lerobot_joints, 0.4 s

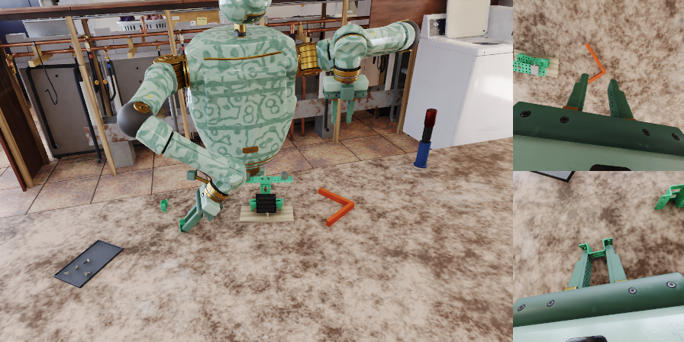R joints 95 21 -124 99 -151 125 131, 436 -250 783, 0 -71 -71, -100 0 1, 23. L joints 125 52 -99 117 155 -119 92, 406 228 1041, -13 3 -99, 24 97 0, 31. Torso joints 267. Base. Camera 1249 -181 1392, -86 16 -49, 21 98 -5
{"right_j1.pos": 94.9, "right_j2.pos": 21.1, "right_j3.pos": -124.2, "right_j4.pos": 99.2, "right_j5.pos": -151.2, "right_j6.pos": 124.9, "right_j7.pos": 130.8, "right_grip.pos": 21, "left_j1.pos": 125.0, "left_j2.pos": 51.9, "left_j3.pos": -99.5, "left_j4.pos": 117.4, "left_j5.pos": 154.6, "left_j6.pos": -119.4, "left_j7.pos": 91.6, "left_grip.pos": 28, "t1.pos": 266.5, "forward.pos": 0.0, "left.pos": 0.0, "turn_left.pos": 0.0}

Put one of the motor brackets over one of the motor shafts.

{"right_j1.pos": 100.9, "right_j2.pos": 24.4, "right_j3.pos": -119.0, "right_j4.pos": 101.1, "right_j5.pos": -138.1, "right_j6.pos": 123.6, "right_j7.pos": 112.3, "right_grip.pos": 17, "left_j1.pos": 125.0, "left_j2.pos": 51.9, "left_j3.pos": -99.5, "left_j4.pos": 117.4, "left_j5.pos": 154.6, "left_j6.pos": -119.4, "left_j7.pos": 91.5, "left_grip.pos": 28, "t1.pos": 266.6, "forward.pos": 0.0, "left.pos": 0.1, "turn_left.pos": 0.0}
